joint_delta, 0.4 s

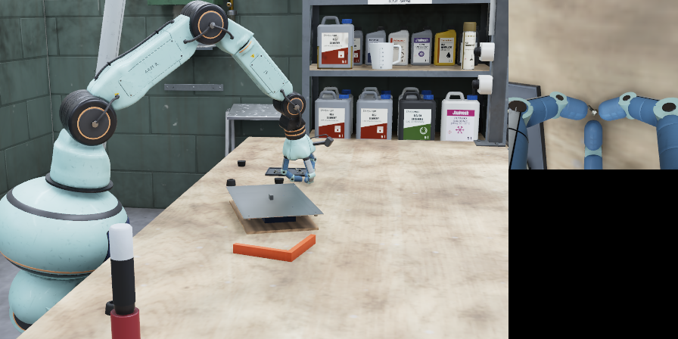R joints -38 38 90 4 26 151, 450 414 763, 15 28 -95, -43 -84 -32, 14, tips 0 -15 133, 13 7 132, -13 8 132. Torso joints 155. Base. Camera 687 -1643 1244, -18 96 -21, 98 18 -1

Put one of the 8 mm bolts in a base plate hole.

R500502500501497500492t500505500i496498501m504497501 B500500500
